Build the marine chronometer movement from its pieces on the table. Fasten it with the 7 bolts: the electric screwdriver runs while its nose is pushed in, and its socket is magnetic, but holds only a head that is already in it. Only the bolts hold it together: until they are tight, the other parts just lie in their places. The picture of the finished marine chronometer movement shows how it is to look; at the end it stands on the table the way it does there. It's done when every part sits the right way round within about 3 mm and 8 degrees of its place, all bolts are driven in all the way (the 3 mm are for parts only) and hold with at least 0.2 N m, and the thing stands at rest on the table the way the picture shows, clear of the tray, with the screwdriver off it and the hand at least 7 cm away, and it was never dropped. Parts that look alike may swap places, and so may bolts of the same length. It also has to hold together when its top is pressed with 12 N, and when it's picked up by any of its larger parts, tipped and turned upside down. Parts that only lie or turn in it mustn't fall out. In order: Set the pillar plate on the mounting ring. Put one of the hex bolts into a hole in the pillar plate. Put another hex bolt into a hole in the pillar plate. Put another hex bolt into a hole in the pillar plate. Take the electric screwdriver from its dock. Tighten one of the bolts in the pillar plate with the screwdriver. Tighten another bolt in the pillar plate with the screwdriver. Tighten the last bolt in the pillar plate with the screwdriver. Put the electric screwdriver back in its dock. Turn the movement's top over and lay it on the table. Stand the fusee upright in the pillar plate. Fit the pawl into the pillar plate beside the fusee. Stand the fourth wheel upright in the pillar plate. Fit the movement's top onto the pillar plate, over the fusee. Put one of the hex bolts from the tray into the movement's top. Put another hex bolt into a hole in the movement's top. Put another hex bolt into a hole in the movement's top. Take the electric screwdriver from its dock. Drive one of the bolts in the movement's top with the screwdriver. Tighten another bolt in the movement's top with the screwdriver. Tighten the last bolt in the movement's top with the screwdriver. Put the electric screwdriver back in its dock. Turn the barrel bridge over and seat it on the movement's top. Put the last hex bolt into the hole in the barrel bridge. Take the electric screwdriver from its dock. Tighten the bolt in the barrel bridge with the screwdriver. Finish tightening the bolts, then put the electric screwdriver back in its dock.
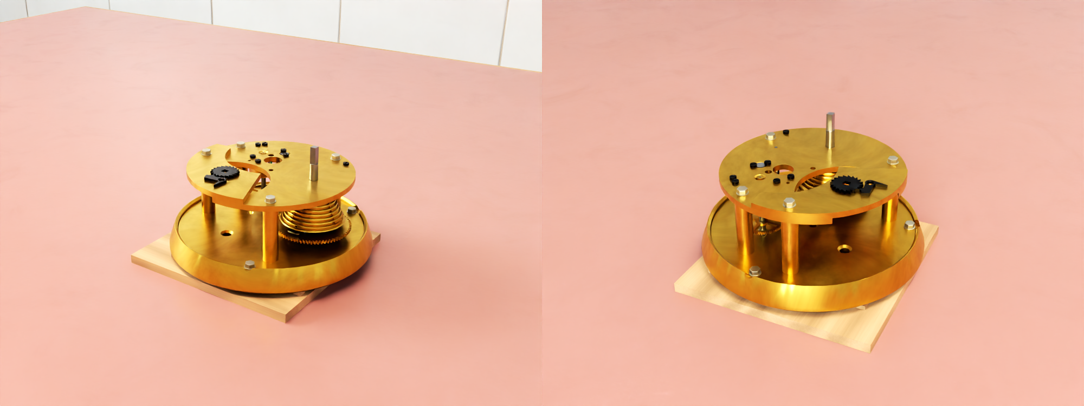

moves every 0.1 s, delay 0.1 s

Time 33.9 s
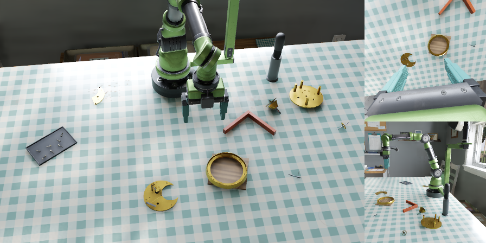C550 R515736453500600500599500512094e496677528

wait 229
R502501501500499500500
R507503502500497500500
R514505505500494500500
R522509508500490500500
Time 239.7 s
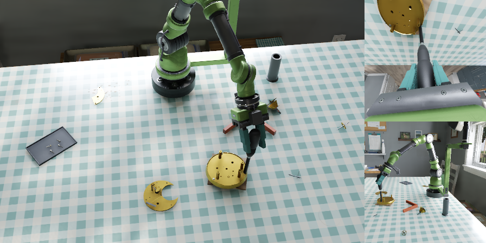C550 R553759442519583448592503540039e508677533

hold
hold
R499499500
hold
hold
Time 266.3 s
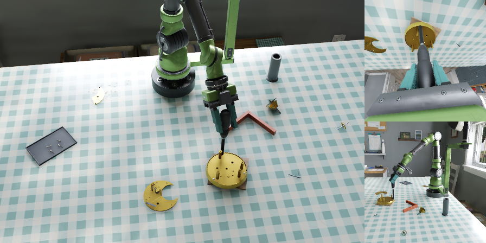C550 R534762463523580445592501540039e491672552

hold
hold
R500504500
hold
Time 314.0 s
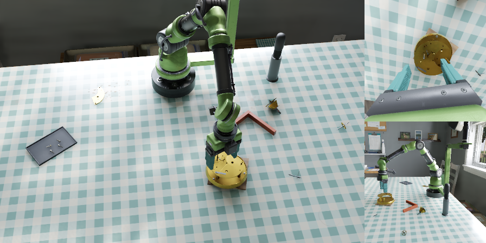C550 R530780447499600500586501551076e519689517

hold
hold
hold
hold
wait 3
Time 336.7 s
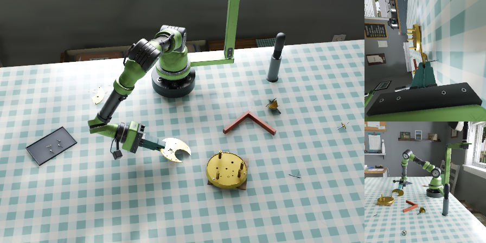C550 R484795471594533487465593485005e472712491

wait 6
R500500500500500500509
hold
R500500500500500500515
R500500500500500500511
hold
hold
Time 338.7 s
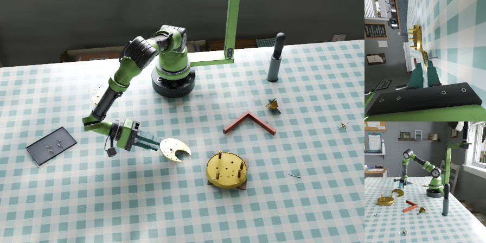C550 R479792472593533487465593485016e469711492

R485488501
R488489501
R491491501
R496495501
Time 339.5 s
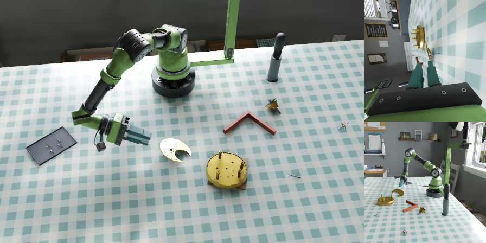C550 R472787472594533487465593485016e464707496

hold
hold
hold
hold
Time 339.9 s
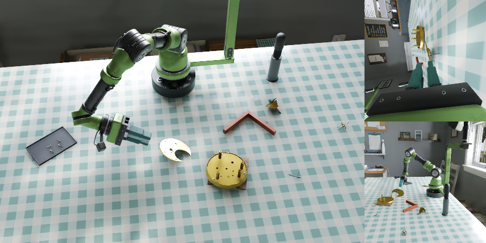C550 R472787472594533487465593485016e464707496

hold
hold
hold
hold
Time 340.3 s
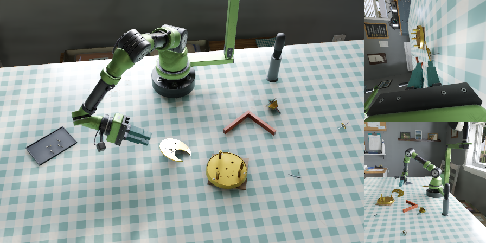C550 R472787472594533487465593485016e464707496

hold
hold
hold
hold
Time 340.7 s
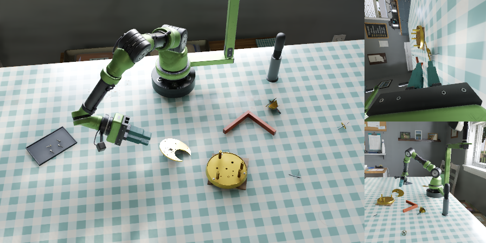C550 R472787472594533487465593485016e464707496

hold
hold
hold
hold
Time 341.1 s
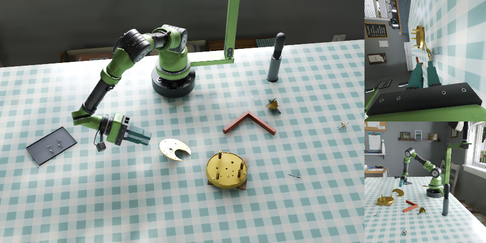C550 R472787472594533487465593485016e464707496

hold
hold
hold
hold
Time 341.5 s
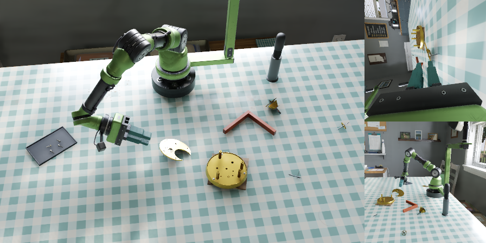C550 R472787472594533487465593485016e464707496

hold
hold
hold
hold
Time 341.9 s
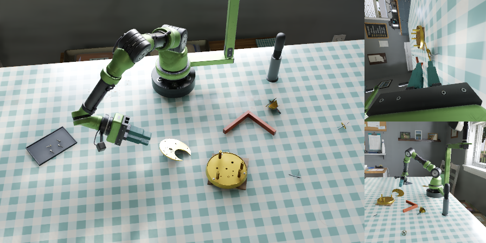C550 R472787472594533487465593485016e464707496

hold
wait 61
R501499500498499500500
R503497499497499501540
R507494499494498503540
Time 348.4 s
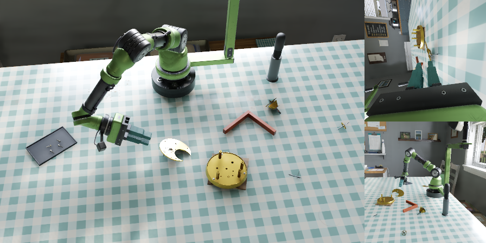C550 R473786472593533487465592483016e465707496

R510491498491496505540
R514489498488495506540
R516488498486494507533
R517488498485493507500
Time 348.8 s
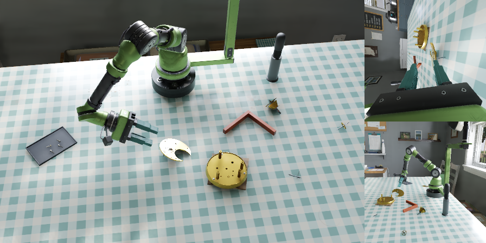C550 R477782472592538487460586468048e469702498

R517488498485493507500
R518490499485493507500
R518492499485492507500
R517493499485492507500
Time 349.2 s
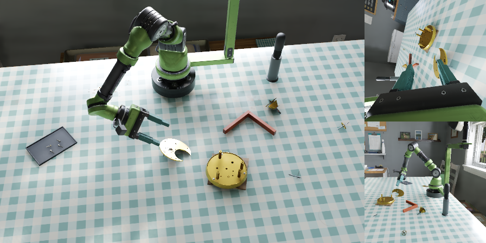C550 R485778471588545487456571445060e477694504

R517493499485492507500
R518493500486491507500e517487513
R518493500486491507500
R517494501486491507500
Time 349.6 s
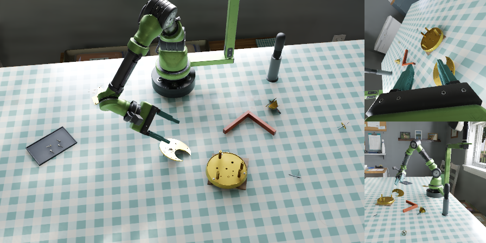C550 R493775471585551488458552425060e483688509

R517494502486490507500
R517494502487490507500
R517495502487490507500
R517496501487490507500
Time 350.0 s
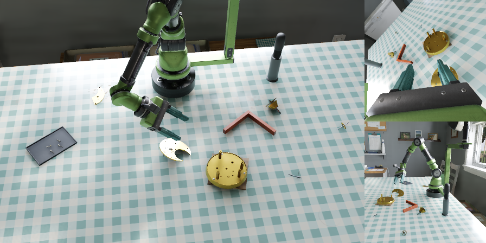C550 R500772472581558489466530411060e488683517

R518496502487489507500
R518496502487489507500
R517497503487489507500
R517497503488489507500
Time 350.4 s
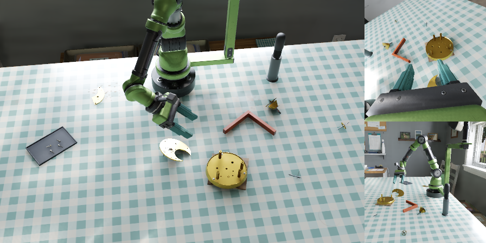C550 R508771472576564489479508403060e492679525

R518497503488488507500
R519498503488488507500
R518497504488488507500
R517497505488488507500
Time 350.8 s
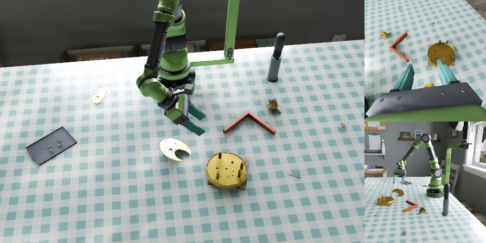C550 R517769474570571490500486401060e493675534

R518498505489487507500
R518498505489487506500
R518498505489487506500
R518498506490487507500
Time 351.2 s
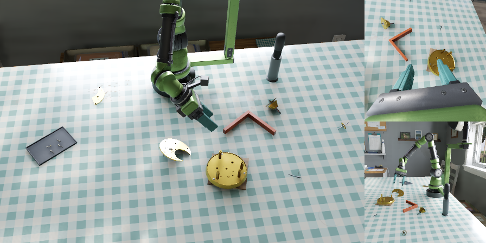C550 R525768476565576490521470407060e493674540

R518498506490487507500
R517498507490486506500
R517499508491486506500
R517499508491486507500
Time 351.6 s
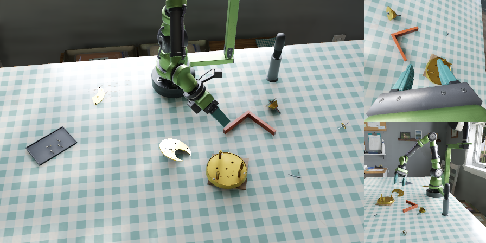C550 R533768479559581492543460419060e493673545

R516499508491486507500
R516500508491485506500
R516501509491485506500
R516500508491485506500
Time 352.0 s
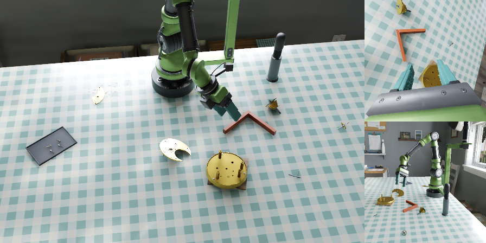C550 R539768482553585493561456434060e493672547

R516499508492485506500
R516499508493485506500
R516500508493485506500
R516502509493484506500
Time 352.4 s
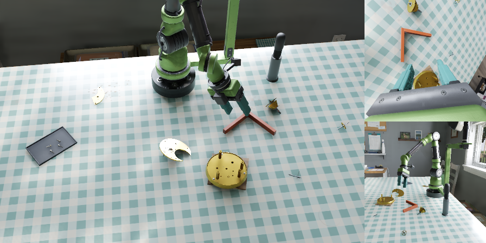C550 R547768487546589494580456459060e494672548

R516503510493484506500
R516503510493484506500
R516502510494484506500
R516502510494484506500
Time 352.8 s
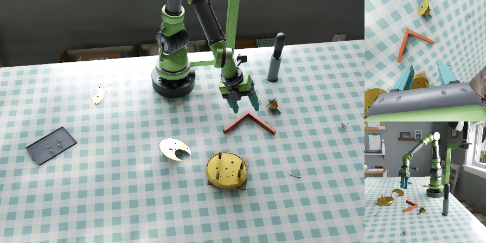C550 R553769490539592494590460481060e495672548

R515502511494484506500
R515503512495484506500
R515503512495483506500
R514503512495483506500
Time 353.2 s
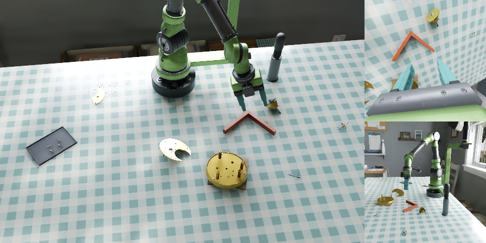C550 R560770495532595495595468507060e498673547

R514503512496483505500
R514503512496483505500
R514504513496484506500
R514505513497483506500
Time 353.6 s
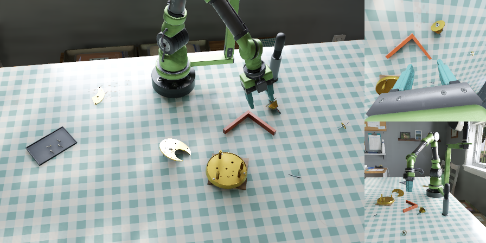C550 R566771501525597496592478533060e501673546

R514505513497483505500
R514505514497483505500
R513506514498483506500
R512506514498483506500
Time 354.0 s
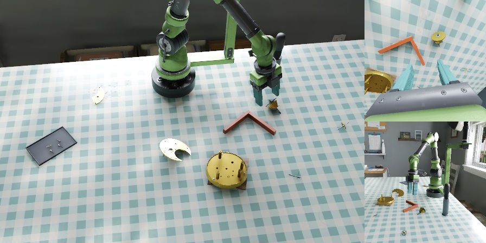C550 R572774507516599497580489560060e508675544

R511506514498483505500
R512508514499482505500
R512510514499482505500
R512510514499483505500
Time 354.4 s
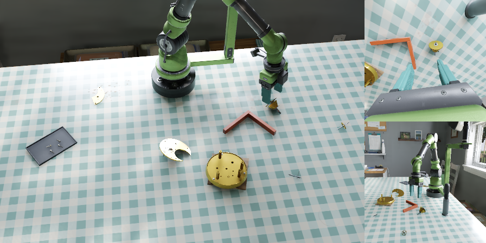C550 R577777513509600498564495577060e512676543

R512511515500483505500
R510511513500484505500
R509510512500486504500
R507508509500490502500
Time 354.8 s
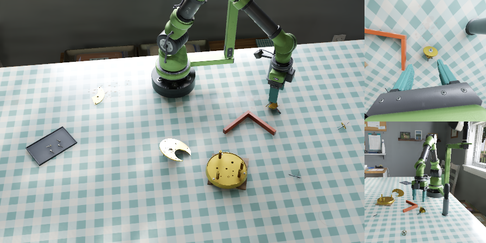C550 R582782519501600499541500591060e521680540

R505506507501493502500
hold
R501501501500499500500
hold
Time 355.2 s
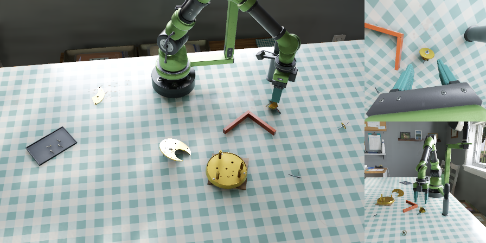C550 R583784521500600500535500594060e523681540

R500500500
hold
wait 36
R500501500501501501500
R500501500502501502500
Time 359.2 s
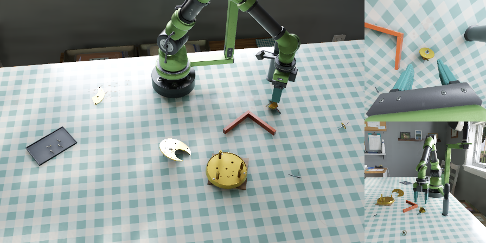C550 R583784521500600500535500594060e522681540

R501503500504503504500
R501505500506505506500
R501506499507506508500
R500507499509508509500
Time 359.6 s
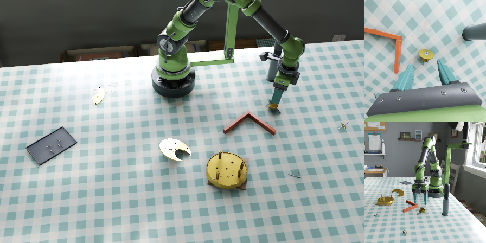C550 R584785521491599509542496591060e527685536

R500507499510509511500
R500507499510509512500
R501507500509508512500
R501507500509508512500
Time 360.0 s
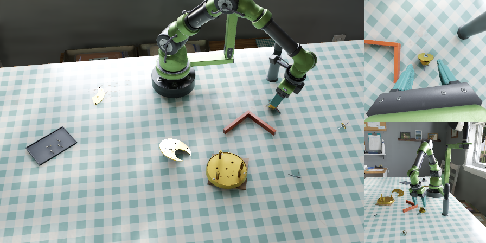C550 R584788521476594525555492583060e536693530

R501507499509508513500
R501507498508508513500
R502507498508508513500
R502506498507507513500
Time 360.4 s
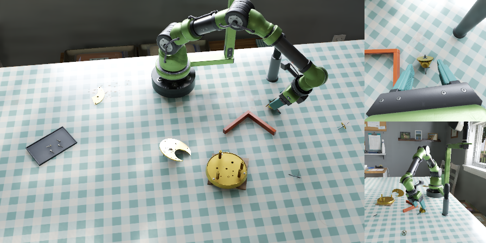C550 R585791520463584540566493575060e544704524

R501506498507506513500
R501505499506505511500
R500504499504504508500
R500502500502503506500
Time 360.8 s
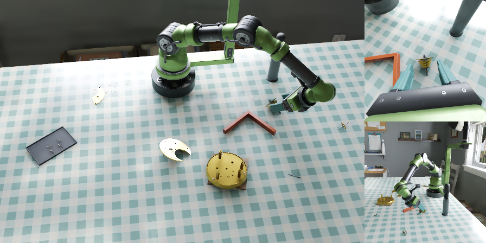C550 R585793519453573550572499569060e549715520

R500501500
R500500500501500501500
hold
hold
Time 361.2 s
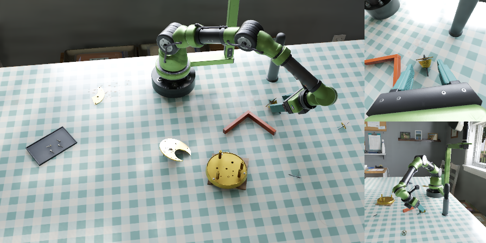C550 R585794519452571552573500568060e550717520

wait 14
R499501500
R498502501
R498504503
R496506505
R495507505
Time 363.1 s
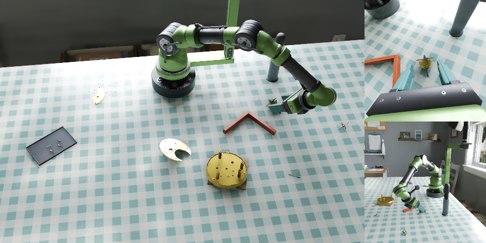C550 R584795520452571552573500568060e550717520

R495508505
R495508506
R495506506
R496505505
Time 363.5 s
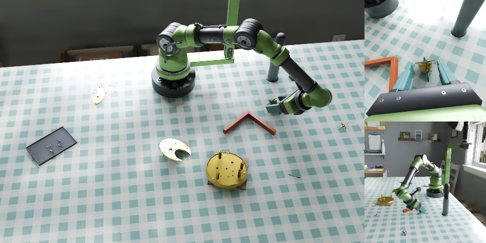C550 R582798522452571552573500568060e550716520

R497504503
R498502502
R499501501
hold
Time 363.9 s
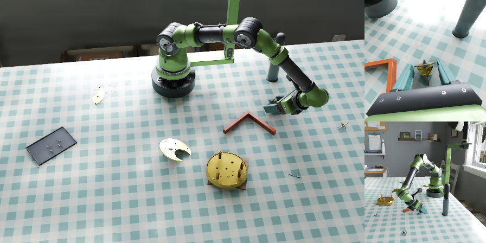C550 R581800524452571552573500568060e550715521

hold
R500500500500500500460
R500500500500500500460
R500500500500500500460
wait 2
R500500500500500500460
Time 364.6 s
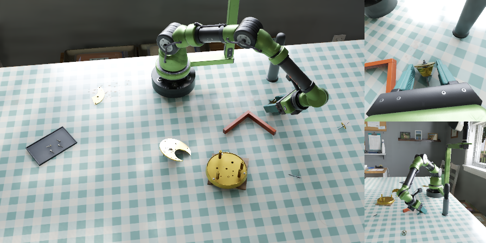C550 R581800524452571552573500568050e550715521

R500500500500500500490
R500500500500500500490
R500500500500500500490
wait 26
R500497500
R501493500499500500500
R501489498498500500500
